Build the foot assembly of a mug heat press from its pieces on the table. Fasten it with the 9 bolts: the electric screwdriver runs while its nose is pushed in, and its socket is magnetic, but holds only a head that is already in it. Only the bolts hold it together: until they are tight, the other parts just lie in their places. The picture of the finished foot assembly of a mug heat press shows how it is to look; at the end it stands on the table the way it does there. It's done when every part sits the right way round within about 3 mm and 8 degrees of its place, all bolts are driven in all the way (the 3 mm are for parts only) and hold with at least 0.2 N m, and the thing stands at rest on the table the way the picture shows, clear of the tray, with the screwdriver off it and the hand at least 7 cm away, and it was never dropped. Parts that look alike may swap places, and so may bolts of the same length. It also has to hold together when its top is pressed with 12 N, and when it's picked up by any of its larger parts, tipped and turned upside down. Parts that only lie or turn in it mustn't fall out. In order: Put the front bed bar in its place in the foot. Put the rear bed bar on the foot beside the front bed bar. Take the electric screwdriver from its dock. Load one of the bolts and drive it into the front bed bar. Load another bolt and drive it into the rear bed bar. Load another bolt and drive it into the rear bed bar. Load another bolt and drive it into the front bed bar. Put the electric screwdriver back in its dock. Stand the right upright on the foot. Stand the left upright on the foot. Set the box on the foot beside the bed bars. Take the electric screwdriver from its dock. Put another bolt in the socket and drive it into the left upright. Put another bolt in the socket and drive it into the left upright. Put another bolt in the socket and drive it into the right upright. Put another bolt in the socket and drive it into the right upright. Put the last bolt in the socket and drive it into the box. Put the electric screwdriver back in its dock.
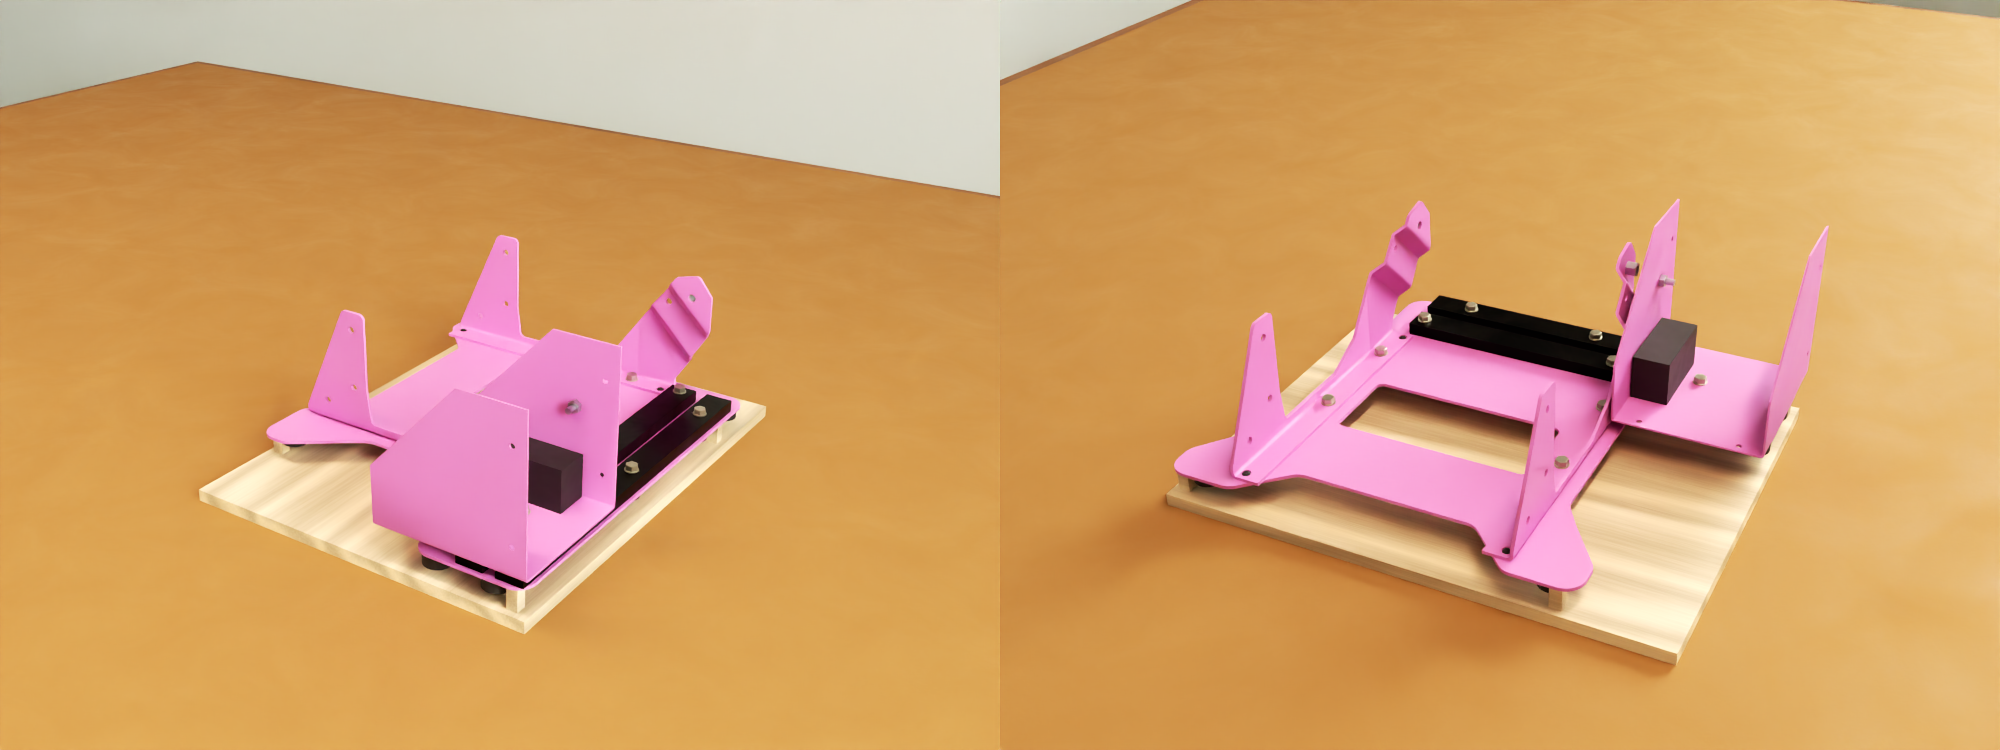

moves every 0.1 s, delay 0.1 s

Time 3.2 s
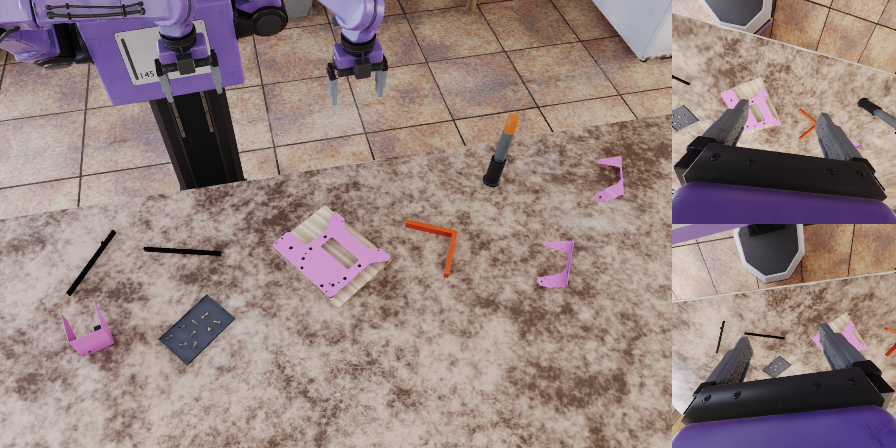C555 R421705482500600500597500526094e339645466 L509709484500600501597499525094e441630525

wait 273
R496503495500501500500
R490506488500502499500
R483512477499504499500
R476516468498506498460
R470520460498509498460
R466523455498511498460
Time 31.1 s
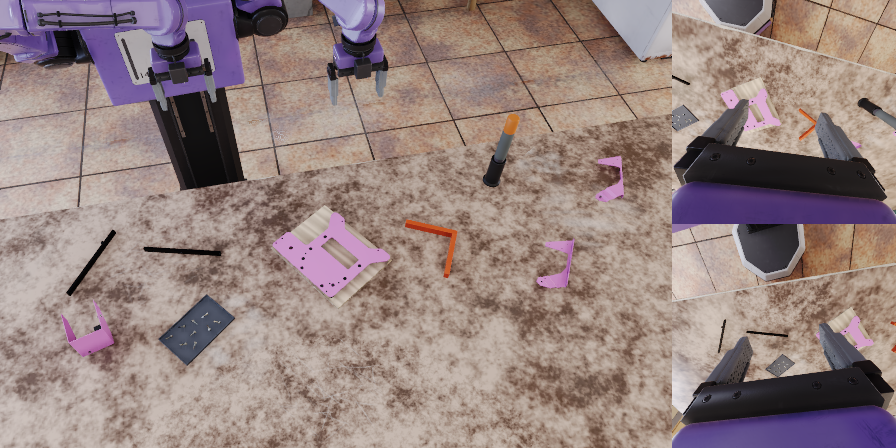C555 R416708475502600499598499521079e331648463 L509709484500600501597500525094e441630525

R464525453498512498480
R464526452497513499500
R463528453497513499500
R462530455497514499500
R460532458498514499500
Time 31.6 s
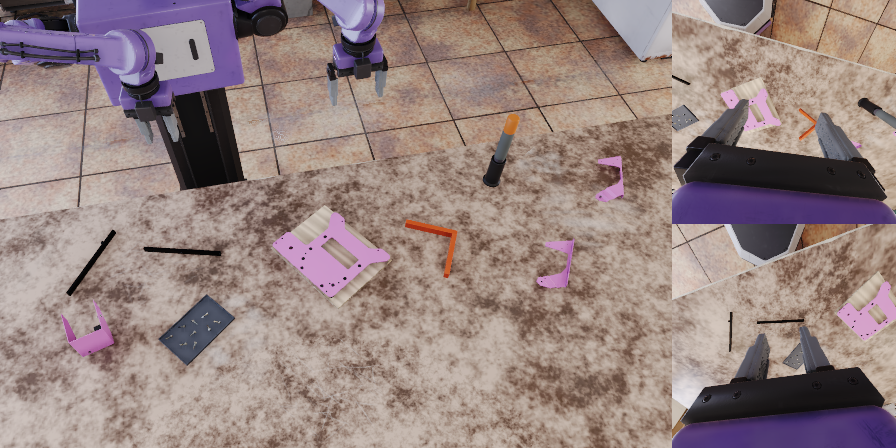C555 R404717458504600496600496507044e318653461 L509709484500600501597500525094e441630525

R458533461498514500500
R456535465499513501500
R454536470499512501500
R452538474500512501500
R451540479500511501500
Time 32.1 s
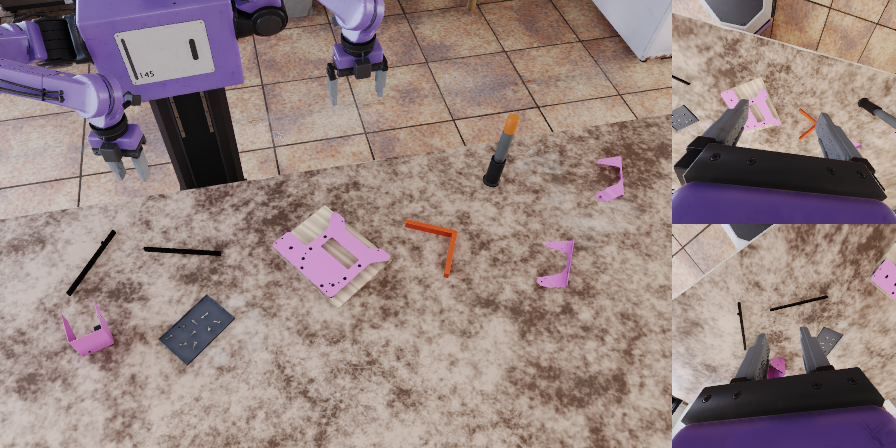C555 R385732442503600494599496487044e301663463 L509709484500600501597500525094e441630525

R450541482501510502500
R450543484502509502500
R450543486503509502500
R451544489503508501500
R455544492503507501500
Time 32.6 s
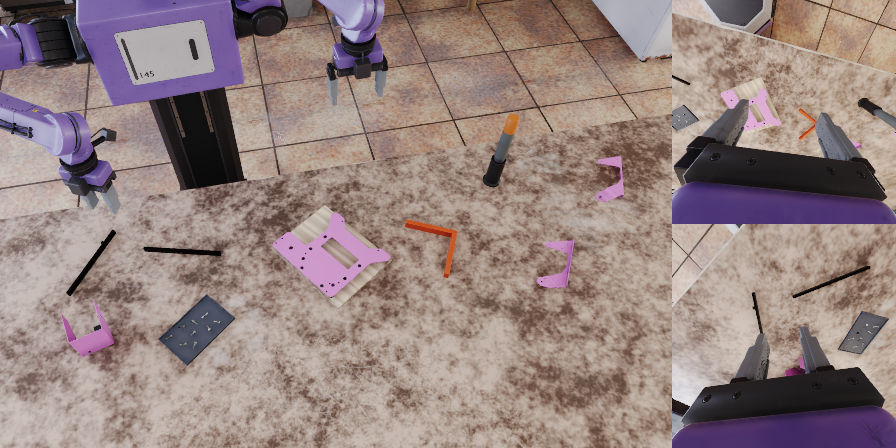C555 R365749435501600496596498473044e288674467 L509709484500600501597500525094e441630525

R459543494503506501500
R467542495
R476540496502503501500
R485536497
R493531499
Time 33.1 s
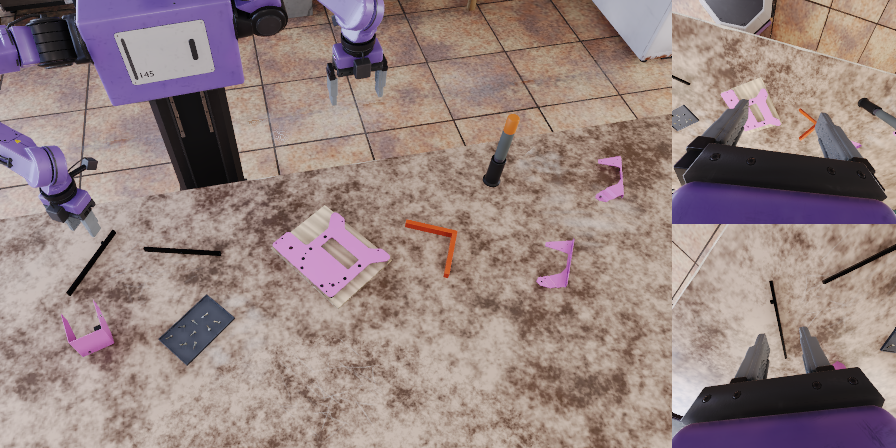C555 R352764432501600499594499467044e282681470 L509709484500600501597499525094e441630525

R497522500
hold
hold
hold
hold
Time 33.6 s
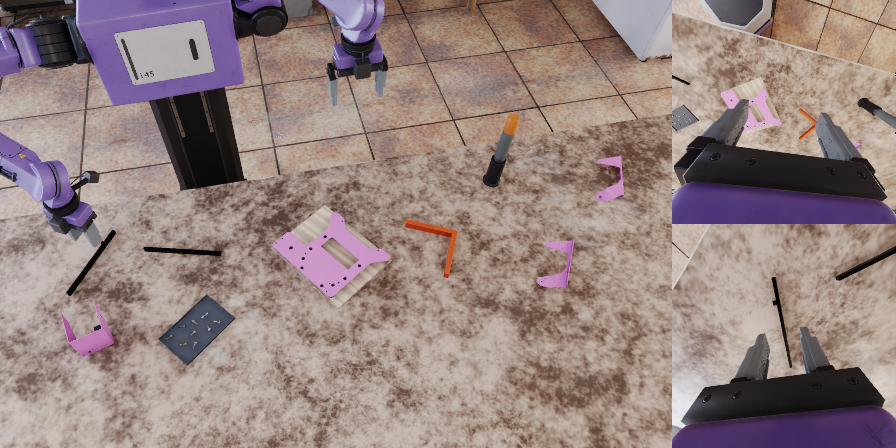C555 R350773432500600500594500466044e283683469 L509709484500600501597499525094e441630525

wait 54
R500504500500500500486
R499512501
R499522502
R498531502500501500500
R498535502
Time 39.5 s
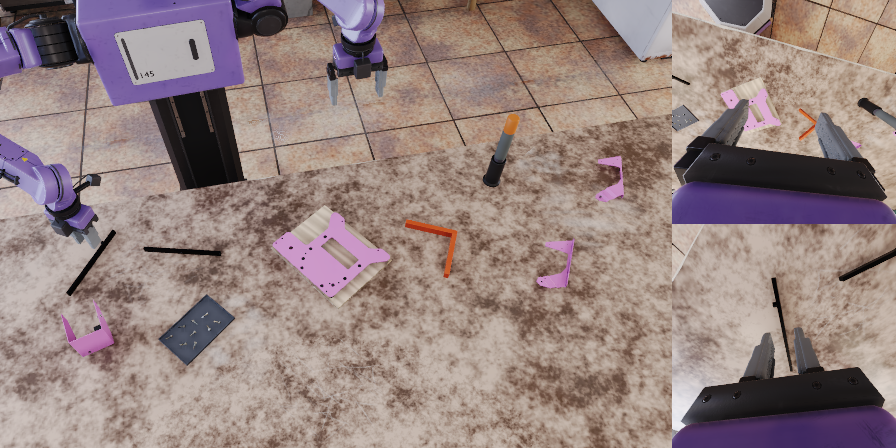C555 R350778432500600500594500466030e284684467 L509709484500600501597499525094e441630525

R498535501
R498532501
R499526501
R499519500
R500511500
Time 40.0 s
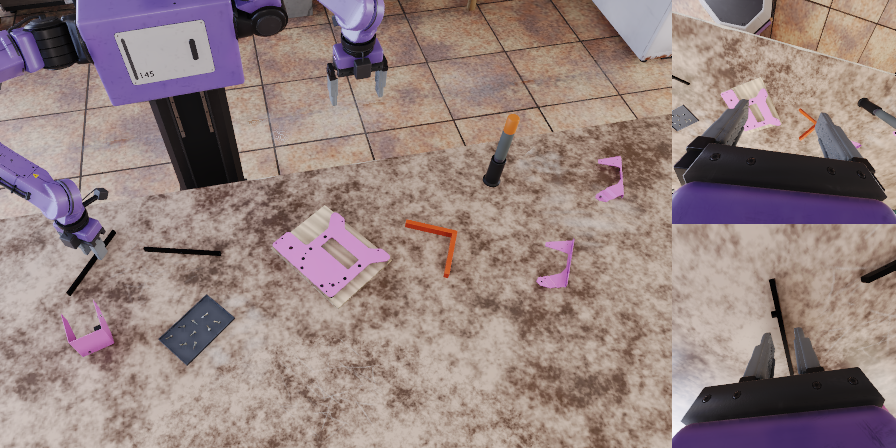C555 R349790433500600500594500465030e287688463 L509709484500600501597499525094e441630525

hold
hold
hold
R500500500500500500470
hold
hold
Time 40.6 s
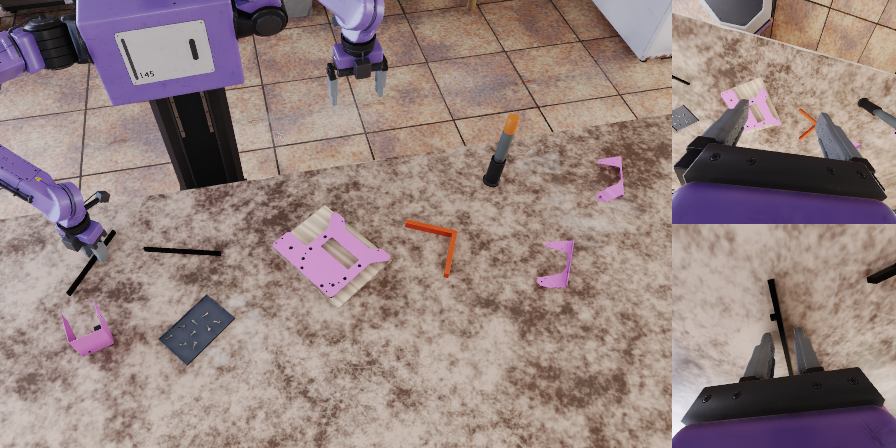C555 R349792433500600500594500465005e288688463 L509709484500600501597499525094e441630525

hold
R500499500
R500493500
R500484500
R500475500
R500469501
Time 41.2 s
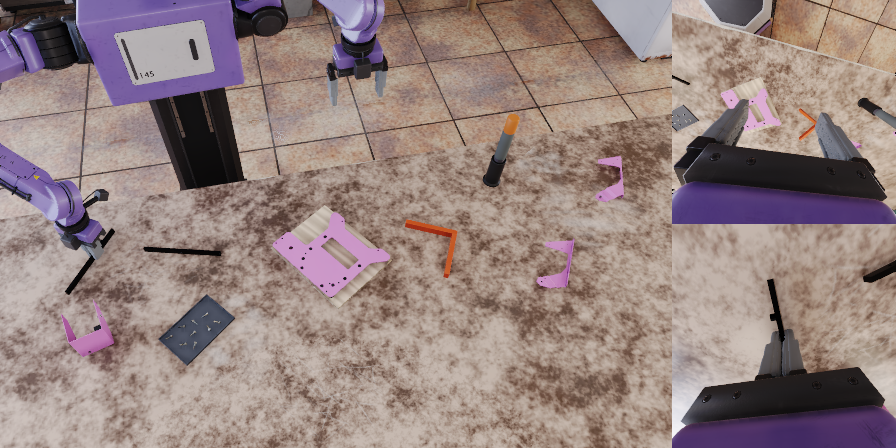C555 R349788432500600500594500465006e286687464 L509709484500600501597499525094e441630525

R500469501
R500471500
R500480500
hold
hold
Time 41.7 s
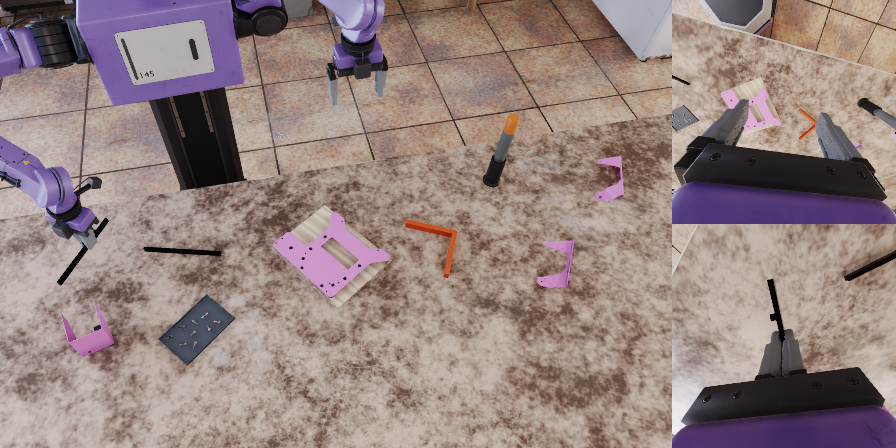C555 R349778433500600500594500465006e283684468 L509709484500600501597499525094e441630525

hold
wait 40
R501497500 L500501501501500501500
R501489500 L500508504506502504500
R503478502500500499500 L501516508512505508500
R509467508503498495500 L503526515519507513500
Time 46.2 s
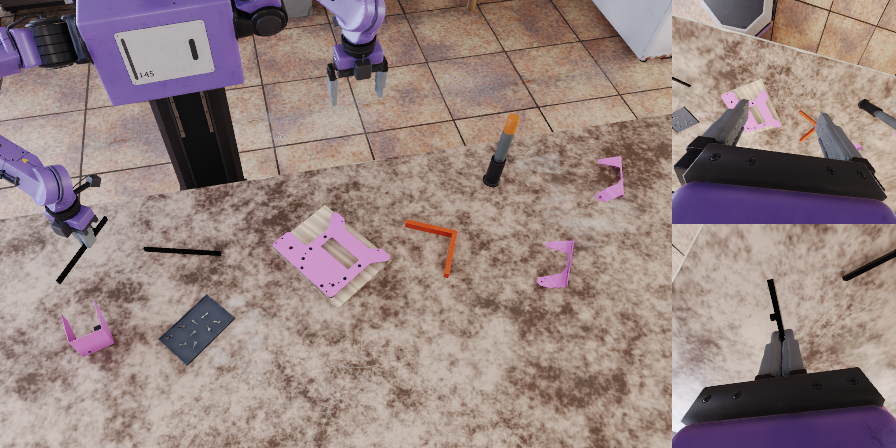C555 R349776433500600500594500465006e283684468 L509710484498600504597501524094e441630525

R516459517506496490500 L506533520525509519500
R526455528509494484500 L506537524528510523500
R534455536511492479500 L506538525529512527460e562525458
R542458541512491474500 L504537524528513530460
R548462541512491470500 L501536522525515532460
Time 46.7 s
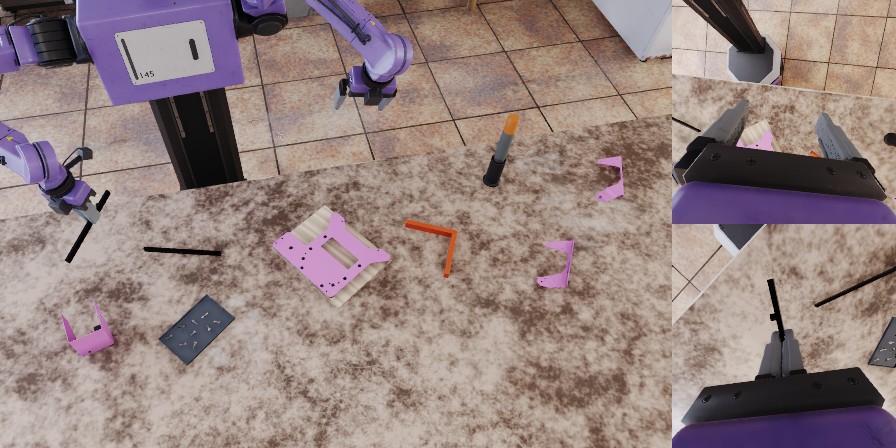C555 R359759443521597511594483472006e277685477 L511724493471586542596525514064e465637509

R556467535511493468500 L498535518521516535478
R562472527510495469500 L495534515516517537500
R565480515508497472500 L492532511511517538500
R563488504506498475500 L489532506505516539500
R556494496505500479500 L485530501500515540500
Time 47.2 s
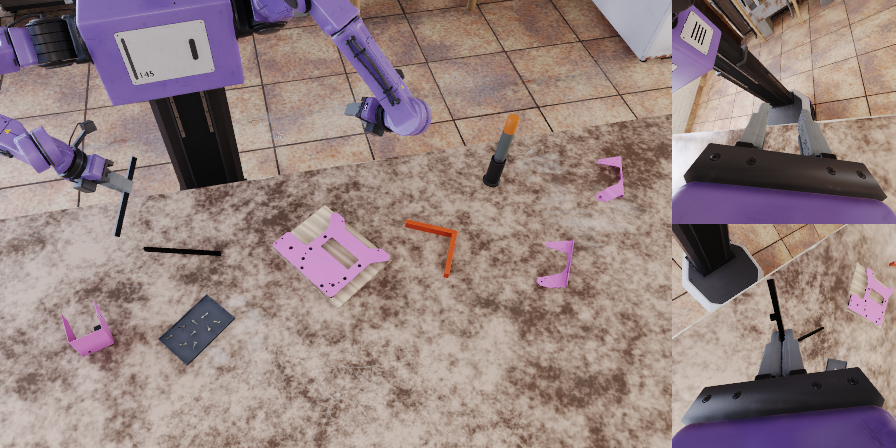C555 R383748453554580525584451475006e279685474 L509737499449552568574567504042e487654499

R547499493504501484500 L480529496495515541500e530542490
R536501493502501488500 L476527492490514540500
R527502494501501492500 L472525489486513539500
R517501496 L469523486482511538500
L466521484479510537500
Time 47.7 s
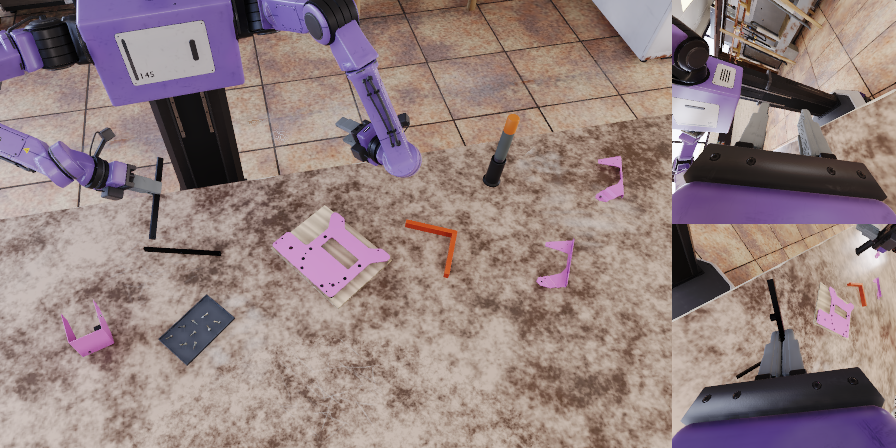C555 R397748450566570527575439473006e286686465 L500748496441530575527595483042e497668496

L463519482475509535500
L460518481473508533500
L457517478471508532500e507511501
L455516477469508530500
L453515475467508529500
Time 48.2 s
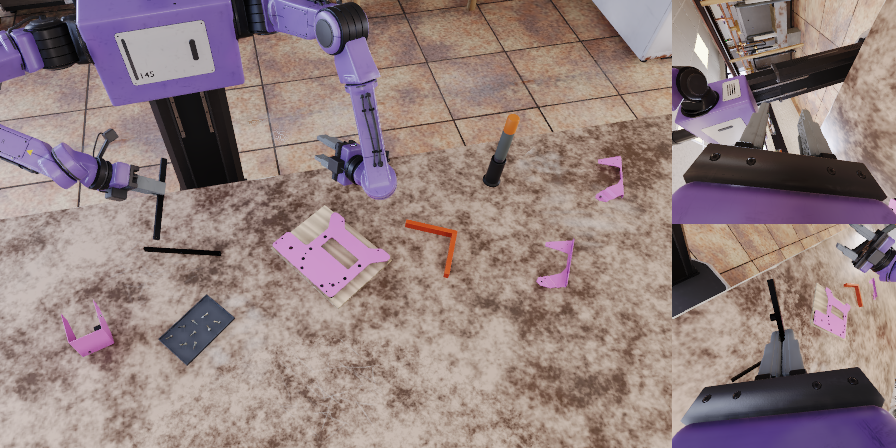C555 R398748450567569527574439473006e286686465 L485756488437527573478584450042e501675496

L451513475466508527500
L449511474465508525500
L448509472464508524500
L445506469462508522500e498499498
L444503466461508521500
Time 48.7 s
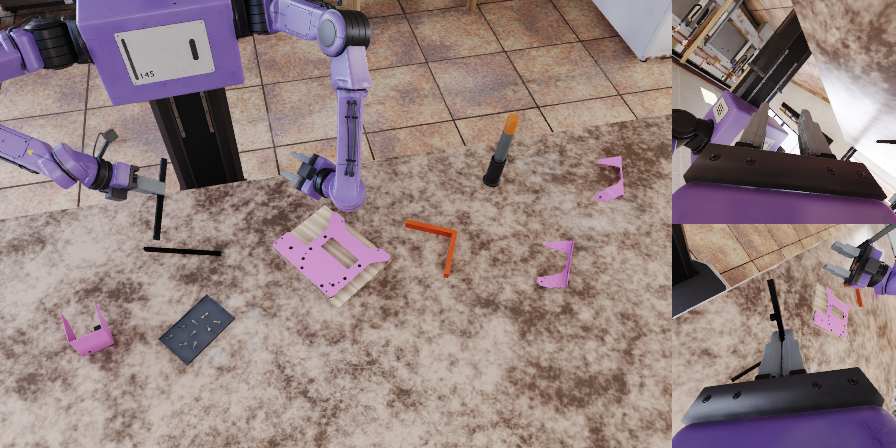C555 R398748450567569527574439472006e286686465 L467760479434535566449545426042e502677496

L442499463461509519500
L441495461461510517500
L441491459462510515500
L442488458462510514500
L444484455463510513500
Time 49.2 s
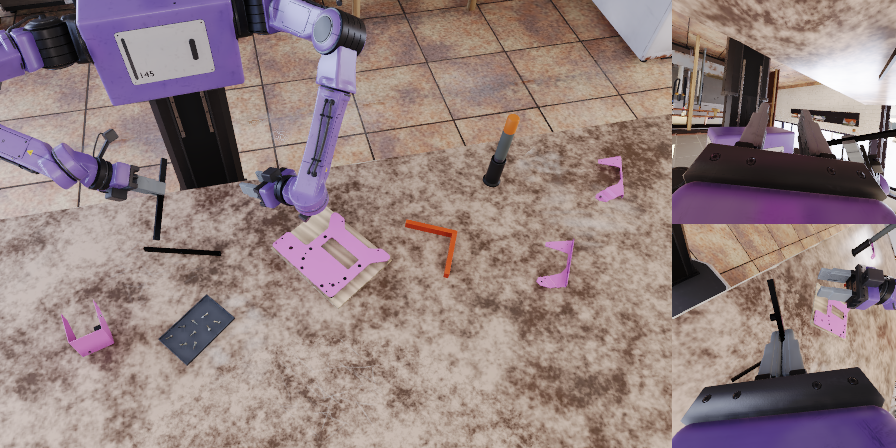C555 R398748450567569527574439472006e286686465 L441759462431551552433484427042e499676494

L446479454464510511500e482492490
L450474454466510510500
L453470456468510509500
L457469459471509508500
L459470463474508508500
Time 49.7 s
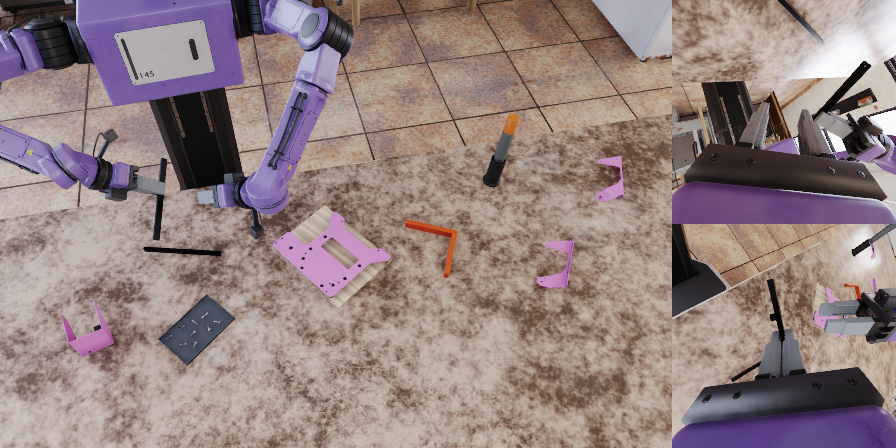C555 R398748450567569527574439472006e286686465 L422749444430561537429446455042e492673490

L461476469478506507500
L464484476483505507500
L469495487489503505500
L476503495
L485506500
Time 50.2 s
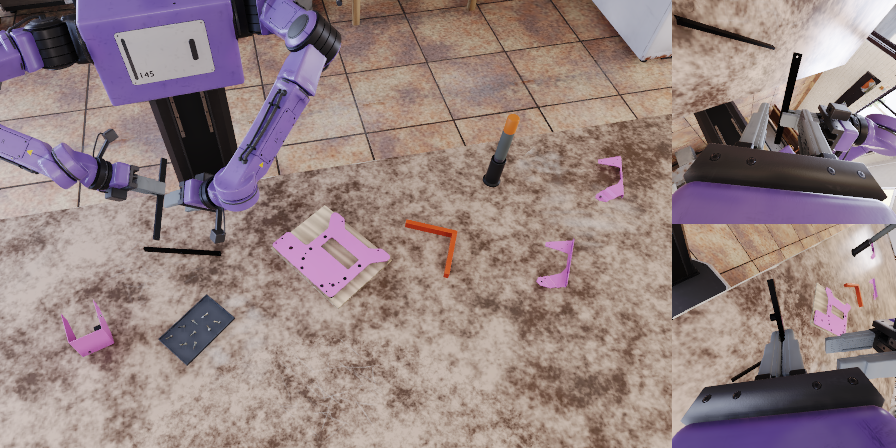C555 R398748450567569527574439473006e286686465 L408743436427562529432432473042e486674486

hold
hold
hold
hold
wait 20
L498501501500500500494
